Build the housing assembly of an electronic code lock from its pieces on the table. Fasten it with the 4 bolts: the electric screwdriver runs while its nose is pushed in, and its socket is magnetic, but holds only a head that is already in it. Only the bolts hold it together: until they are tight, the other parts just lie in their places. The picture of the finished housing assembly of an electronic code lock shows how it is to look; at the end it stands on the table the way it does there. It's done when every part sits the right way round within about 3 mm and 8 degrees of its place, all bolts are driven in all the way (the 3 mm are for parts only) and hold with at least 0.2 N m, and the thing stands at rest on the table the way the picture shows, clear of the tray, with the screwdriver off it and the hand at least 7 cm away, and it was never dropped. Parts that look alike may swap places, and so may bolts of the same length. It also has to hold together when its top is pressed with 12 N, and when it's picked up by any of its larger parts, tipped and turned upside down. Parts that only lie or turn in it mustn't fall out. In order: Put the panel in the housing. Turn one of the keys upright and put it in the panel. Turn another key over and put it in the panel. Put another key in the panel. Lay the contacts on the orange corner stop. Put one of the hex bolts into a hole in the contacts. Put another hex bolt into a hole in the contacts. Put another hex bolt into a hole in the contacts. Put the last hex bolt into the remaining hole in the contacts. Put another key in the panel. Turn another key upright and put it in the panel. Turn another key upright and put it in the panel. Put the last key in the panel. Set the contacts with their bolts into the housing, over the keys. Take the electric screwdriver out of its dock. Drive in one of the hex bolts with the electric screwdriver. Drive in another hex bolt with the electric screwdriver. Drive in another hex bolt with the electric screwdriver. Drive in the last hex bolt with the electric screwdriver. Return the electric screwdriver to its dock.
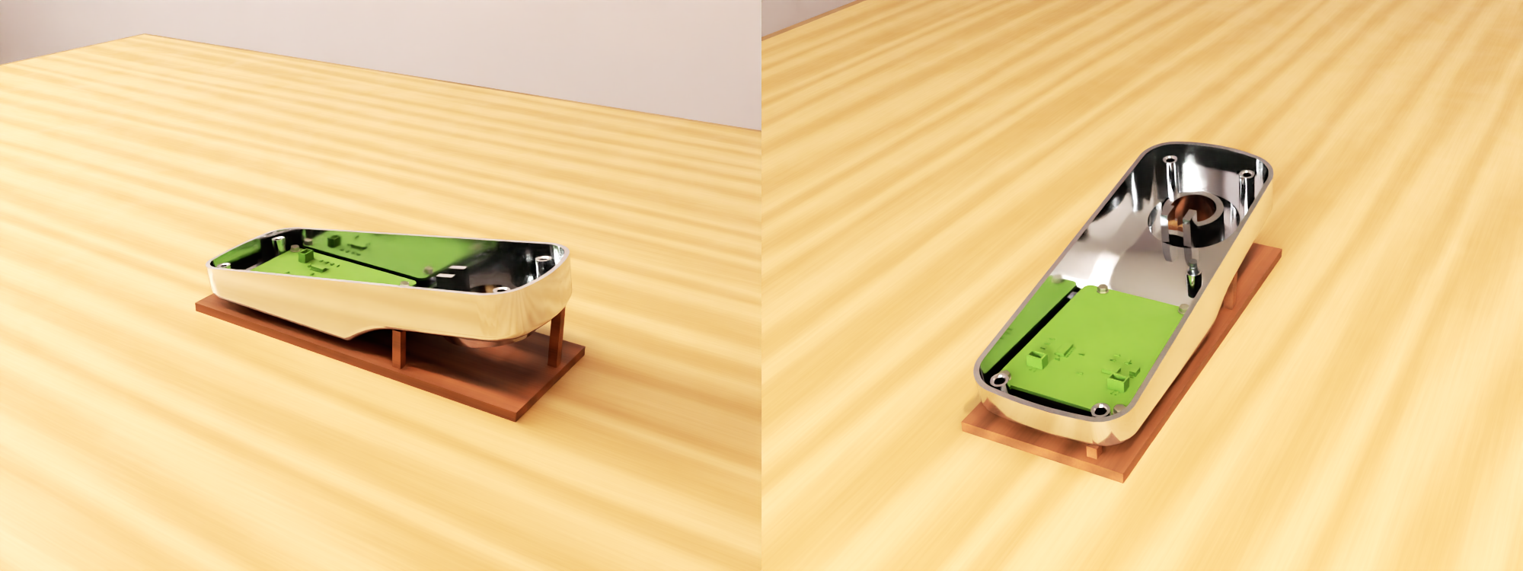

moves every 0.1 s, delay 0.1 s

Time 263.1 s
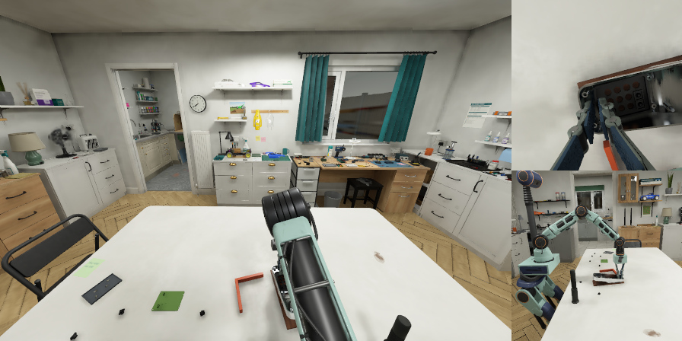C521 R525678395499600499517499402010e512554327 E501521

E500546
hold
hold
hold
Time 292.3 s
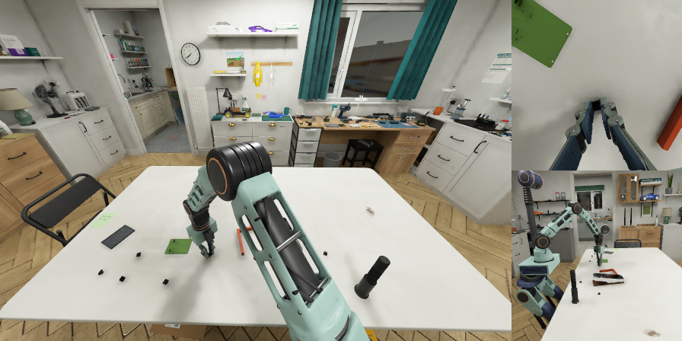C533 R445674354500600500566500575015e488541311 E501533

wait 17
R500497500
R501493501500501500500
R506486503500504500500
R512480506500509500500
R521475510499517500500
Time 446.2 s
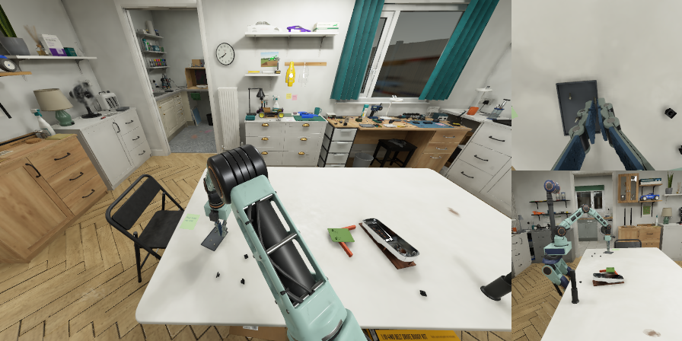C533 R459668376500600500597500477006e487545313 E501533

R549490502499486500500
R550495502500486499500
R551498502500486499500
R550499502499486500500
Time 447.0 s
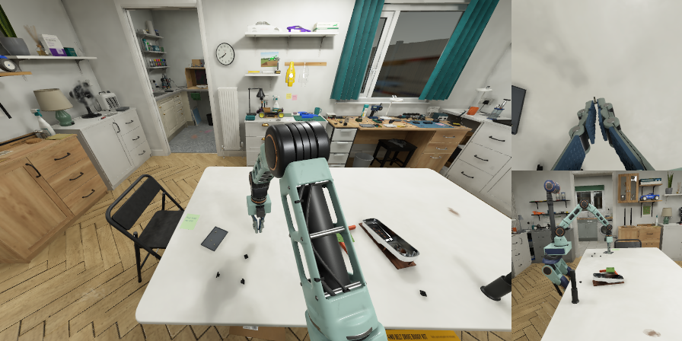C533 R502664377501600500598500519006e513533315 E501533

R549500503500486500500
R551500504500486499500
R551499503499486499500
R549499503499486499500
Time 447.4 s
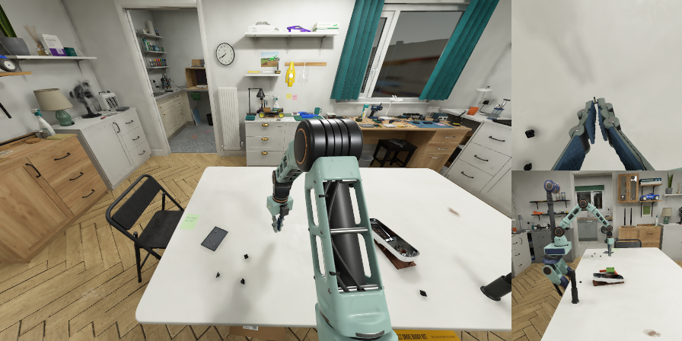C533 R524664378501600499592500540006e526532316 E501533

R546499503500487498500
R547499503499487496500
R548499502497486493500
R548499502496486490500
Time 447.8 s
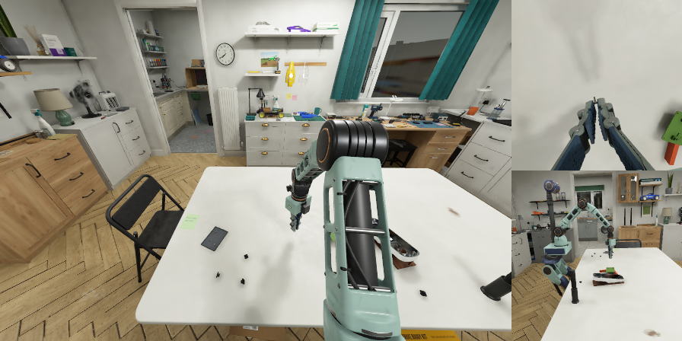C533 R545663379505600498582497557006e536533316 E501533

R546499502495486488500
R547498503494486487500
R548498503493487486500
R549499503492487486500
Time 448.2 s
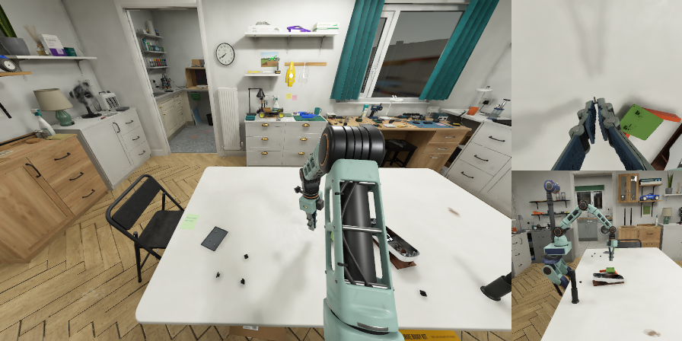C533 R565662380523597493567490574006e539536319 E501533

R546500502492486487500
R546500503491486486500
R548500503490487486500
R548502504489488487500
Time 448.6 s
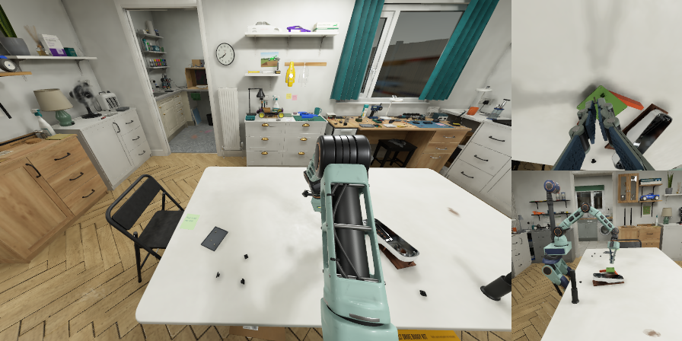C533 R586662381543589486548490587006e539542324 E501533

R548504504489488487500
R542505503491489489500
R534507502492491491500
R523507502495494493500
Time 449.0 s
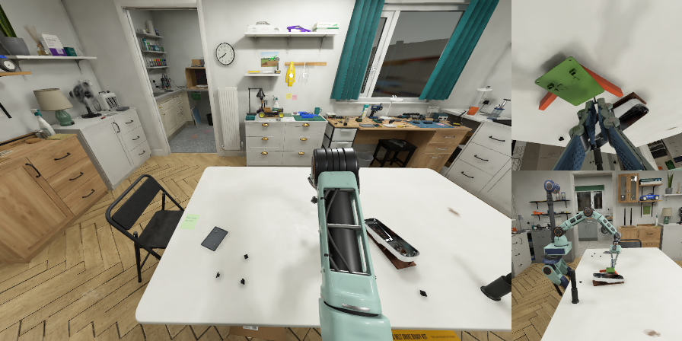C533 R605664382559579482532498595006e540552330 E501533

R511507501497497496500
R502504500
R500502500
hold
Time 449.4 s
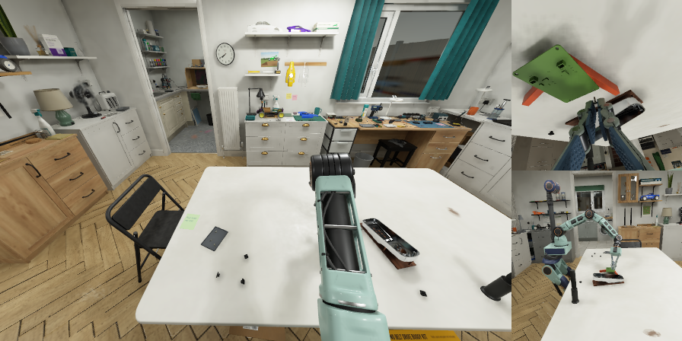C533 R610666383564575481528501596006e540558333 E501533

hold
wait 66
R500504500
R500509500
R500510500
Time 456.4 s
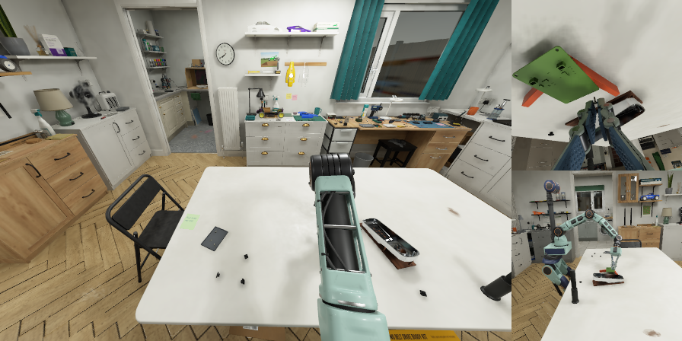C533 R610667383564575481528500596006e540558333 E501533

hold
R500501501
hold
hold
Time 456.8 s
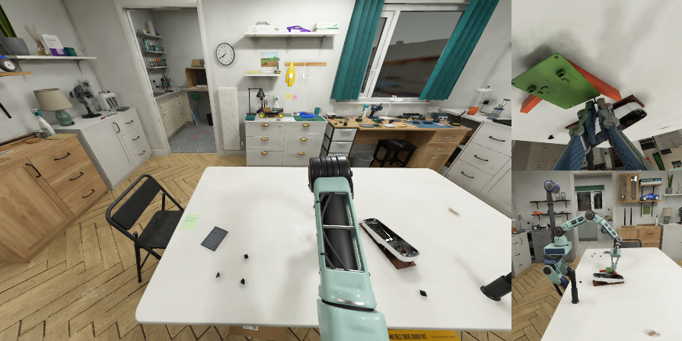C533 R610669383564575481528500596006e540560334 E501533

hold
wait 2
R500501500
R500502500
hold
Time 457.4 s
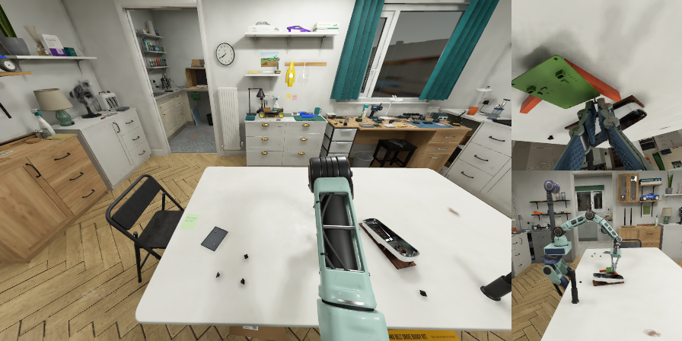C533 R610670383564575481528500596006e540560334 E501533

R500501500
R501501499
R501501499500500498500
R500500500499500494500
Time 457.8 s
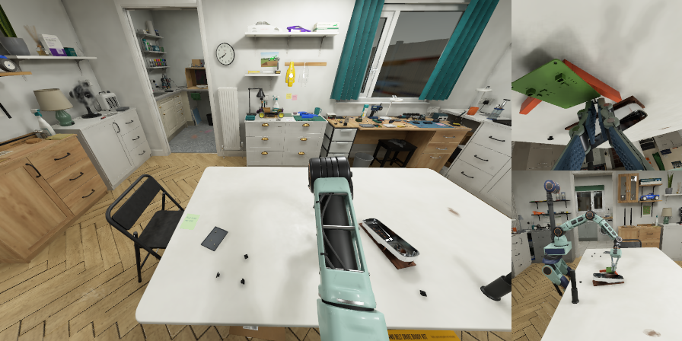C533 R610670383564575481528500596006e540560334 E501533

R498500501497500490500
R497501501496500487500
R497501501495500485500
R497501501495500484500
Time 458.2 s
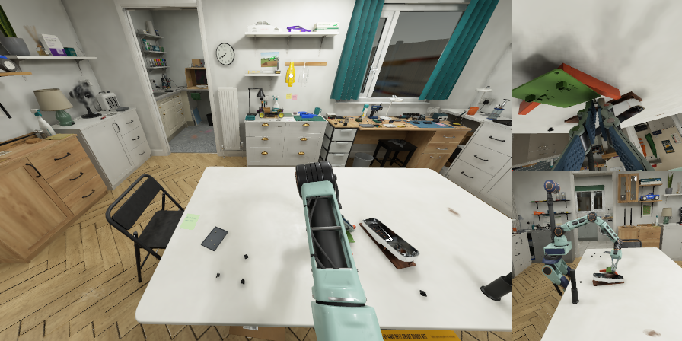C533 R609670383575563478528500596006e534566337 E501533

R497502501496500484500
R497502501496499485500
R497501501496499487500
R497501501497500488500
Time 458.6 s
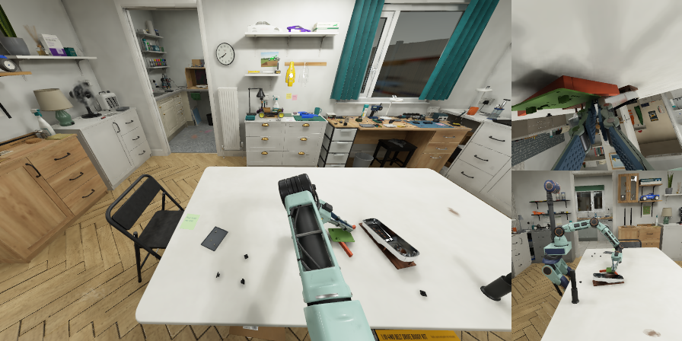C533 R608671383587543475528500596006e525579341 E501533

R497502501498500490500
R498501500498500494500
R500500500
hold
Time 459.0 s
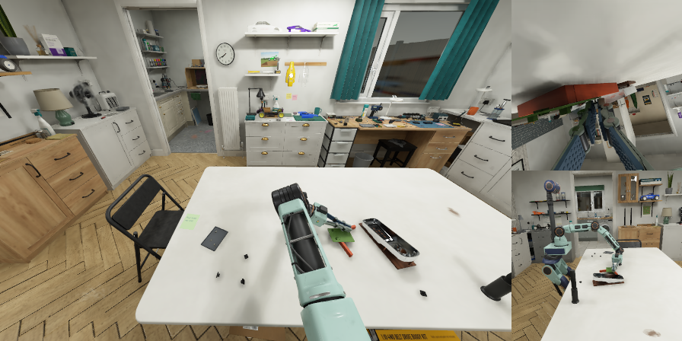C533 R607671384591531473528500596006e521589342 E501533

hold
hold
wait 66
R500500500500500500507
hold
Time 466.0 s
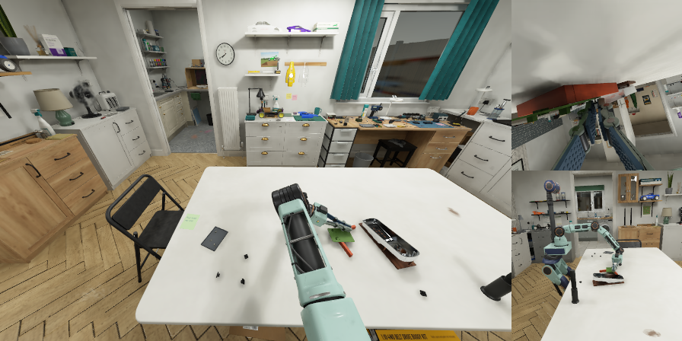C533 R607671384591531474528500596007e521589342 E501533

hold
hold
hold
R500499500
R500498500
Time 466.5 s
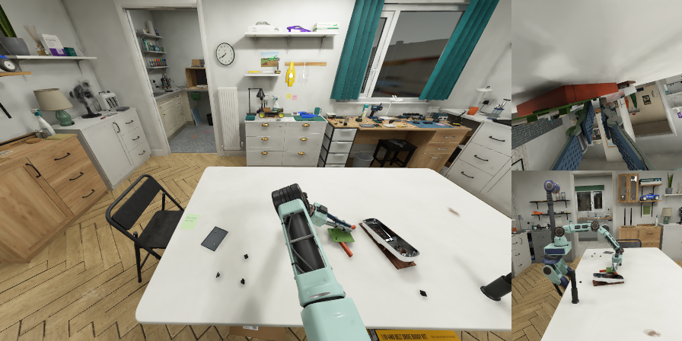C533 R607671384591531473528500596013e521589342 E501533

R499496501
R498494501500500500512
R497493501
R498494500
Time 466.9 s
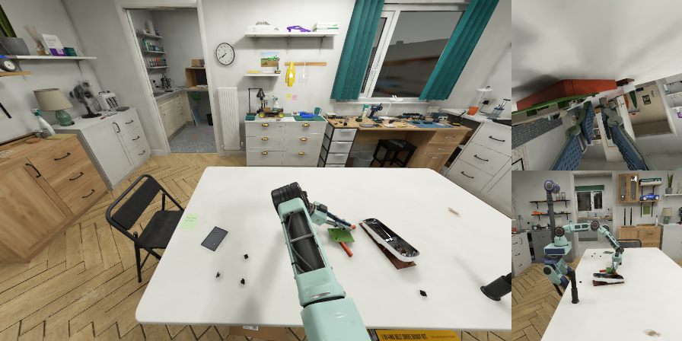C533 R606669384591531474528500596020e521588342 E501533

R499495500
hold
R500498500
hold
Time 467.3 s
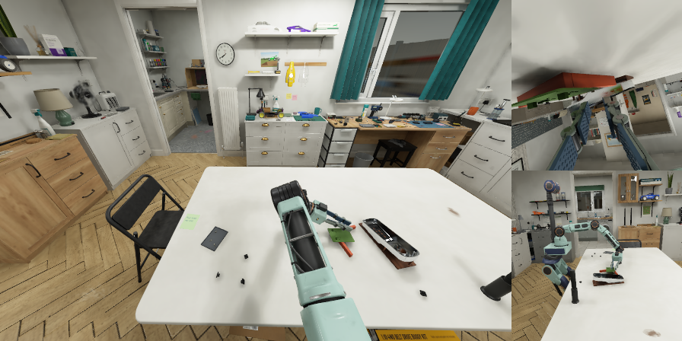C533 R606667384591531474528500596025e520586341 E501533

R500500500
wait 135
R498498500500500501500
R495495499500500503500
R486493499501499508500
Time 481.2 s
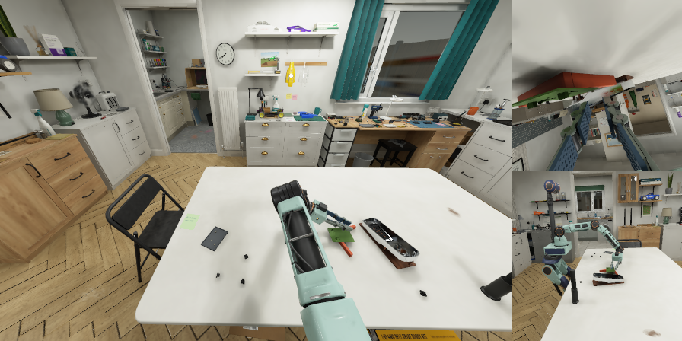C533 R605667384591532473528500596026e520586341 E501533

R475493498501498514500
R463494496500497520500
R456497495500497524500
R453498496501497526500
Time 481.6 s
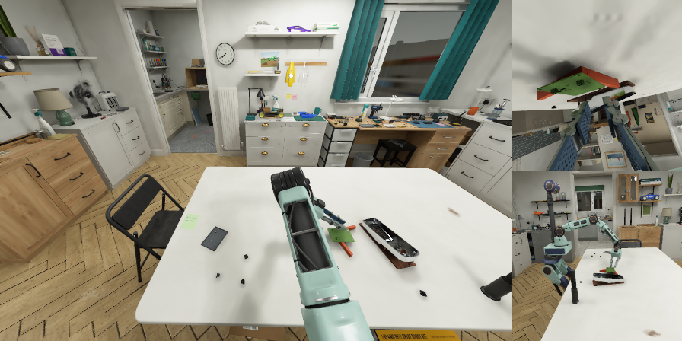C533 R595664383584549477524505597026e519570338 E501533

R452498497502496527500
R452497496502495527500
R452497495502495527500
R453498496503494528500
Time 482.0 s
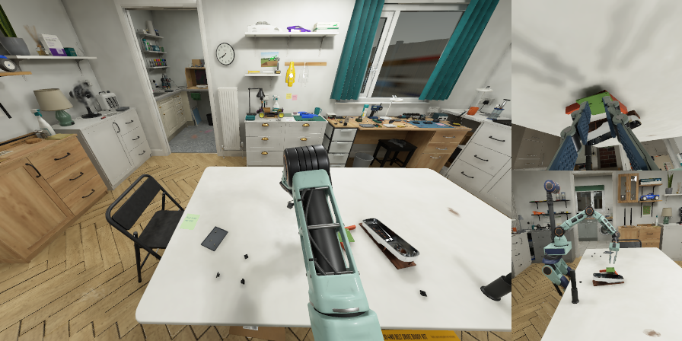C533 R575663382560578484514510599026e525549329 E501533

R454499497504494528500
R456499496504494526500
R454500496504493525500
R452500495504492522500
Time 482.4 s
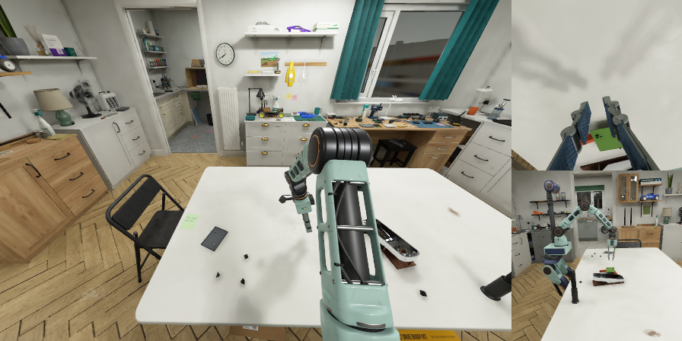C533 R555663380527596493501507600026e536536320 E501533

R450500496503493518500
R449501497502493512500
R449503497501493507500
R451503498500493503500
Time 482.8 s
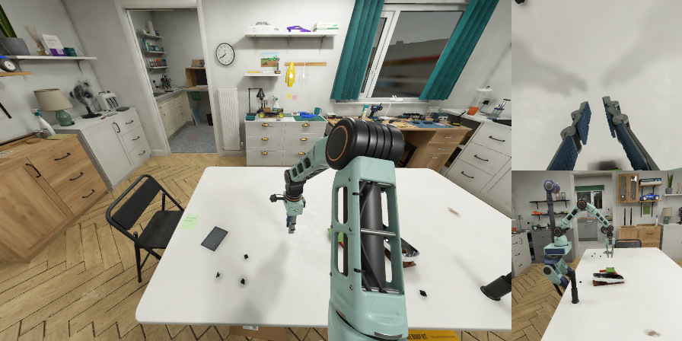C533 R533663378503600499489501599026e541532315 E501533

R452502497500493501500
R453501498500493500500
R452501498500493500500
R450502498500492501500
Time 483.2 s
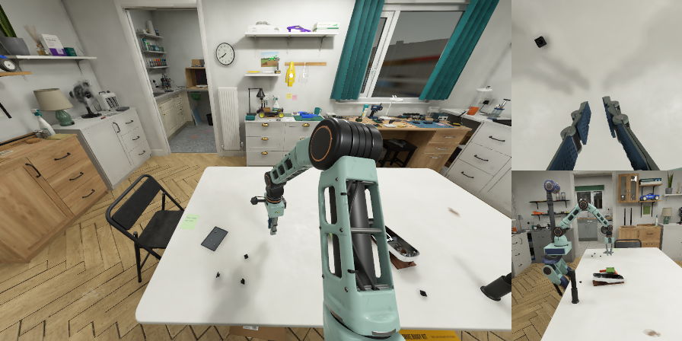C533 R512664377501600500478500598026e533533317 E501533

R449502497500492501500
R449501496500493500500
R448501496500493500500
R449501497500492500500
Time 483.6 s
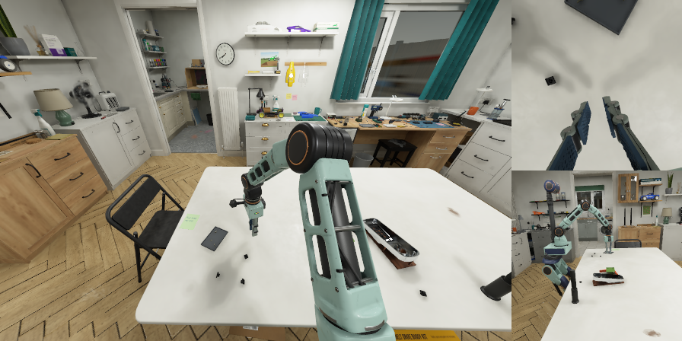C533 R490664376501600500467500595026e522536319 E501533

R449501498500492500500
R448500498500493501500
R449501497500493501500
R451502497501493500500
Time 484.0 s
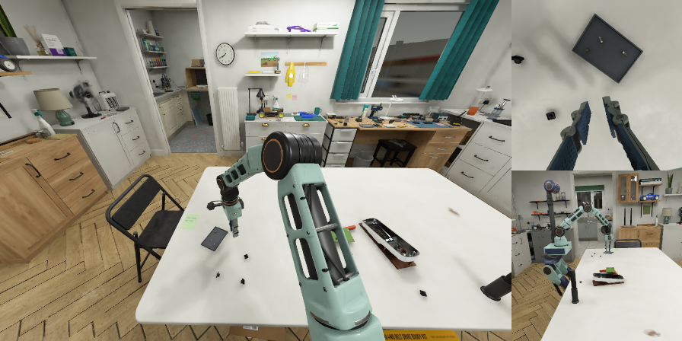C533 R468665375501600499457501590025e511541321 E501533

R452503496501493500500
R461507497500494501500
R473511499500496501500
R485511500
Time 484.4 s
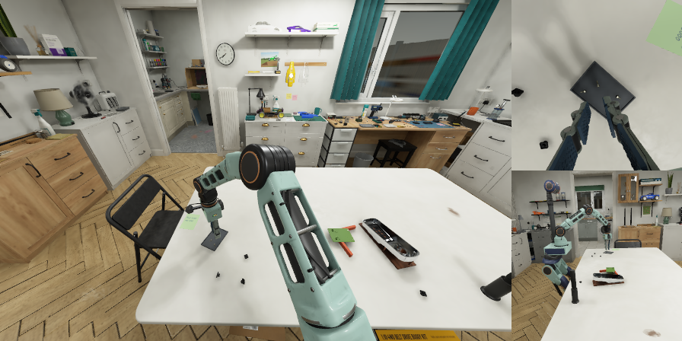C533 R449666374501600500448501585026e500548323 E501533

R494509500
R500506500
R500502500500499500500
R500500500
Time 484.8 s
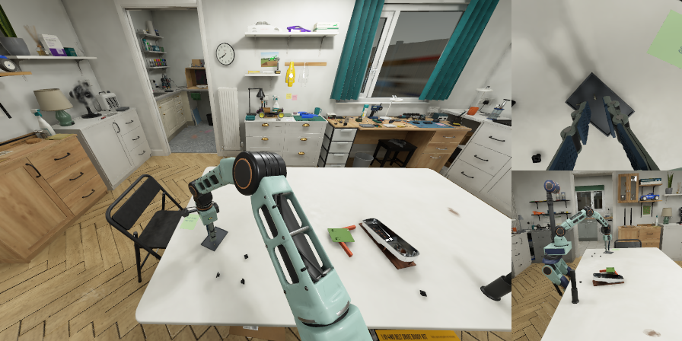C533 R445670374501600500447500585026e497551324 E501533

hold
hold
hold
hold
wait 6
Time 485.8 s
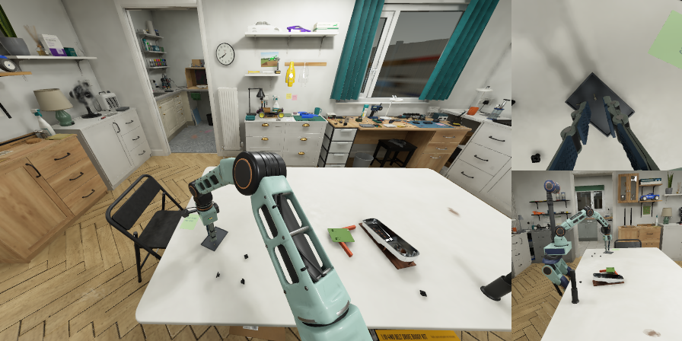C533 R445670374501600500446501584026e497551324 E501533

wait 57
R500500500500500500486
R500501500
R500503500
R500505500
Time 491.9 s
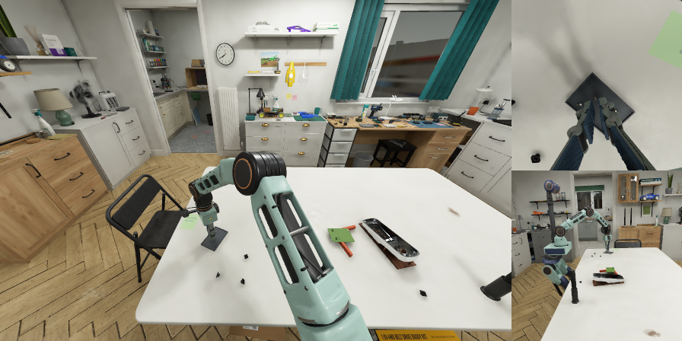C533 R445671374501600500446501584012e497551324 E501533

R499506500
R500507500500499500500
R501507500
R501507500
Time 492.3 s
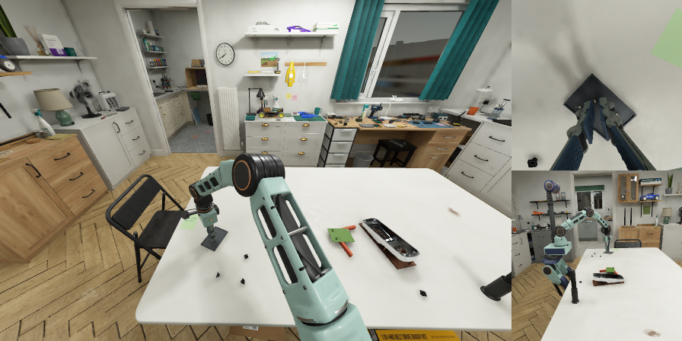C533 R445673374501600500445501584012e497553325 E501533

R501506500
R500505500
R500504500
hold
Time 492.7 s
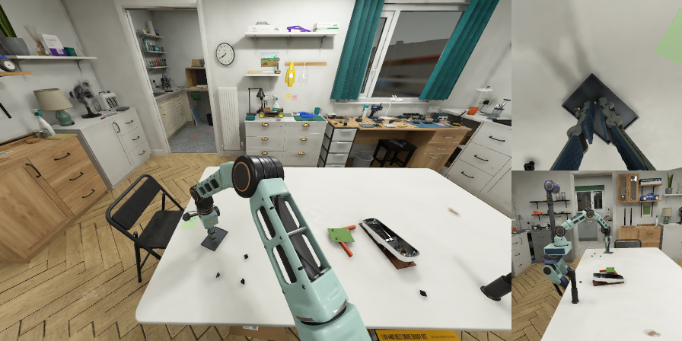C533 R445676374501600500445501584011e497554325 E501533

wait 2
R500502499500500500494
R500502499500500500494
R500502499500500500491
R500502500
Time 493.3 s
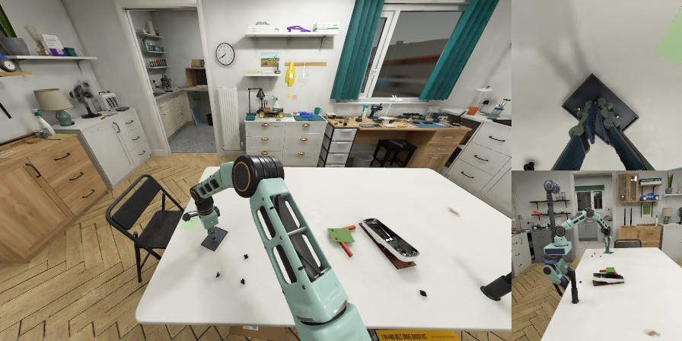C533 R445676374500600500445500584007e497554325 E501533

hold
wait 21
R500501500
R501497500
R505493501500501500500
